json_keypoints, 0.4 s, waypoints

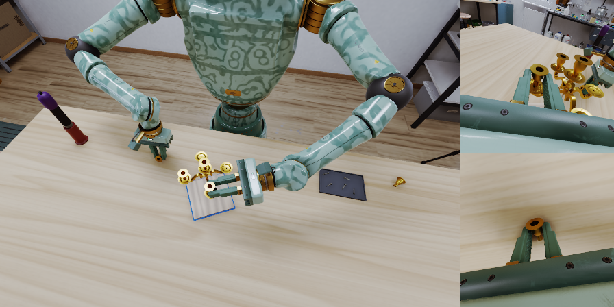R 430 -214 14, 12 0 -99, 4 -100 0, 19. L 587 36 165, 34 -93 -16, -94 -35 -1, 20. Base. Camera 827 130 690, -56 -12 -82, -21 98 0
{"right": {"points": [416.4, -214.3, 133.4, 429.7, -194.3, 14.2, 431.2, -233.5, 14.2]}, "left": {"points": [546.0, 146.7, 184.0, 568.4, 28.7, 164.6, 606.1, 42.6, 165.0]}, "base": [0.0, 0.0, 0.000]}

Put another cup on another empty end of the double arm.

{"right": {"points": [416.3, -214.4, 133.5, 429.7, -195.4, 14.3, 431.1, -232.2, 14.3]}, "left": {"points": [546.1, 147.4, 179.8, 569.9, 29.8, 160.9, 604.9, 42.8, 161.4]}, "base": [0.0, 0.1, 0.000]}
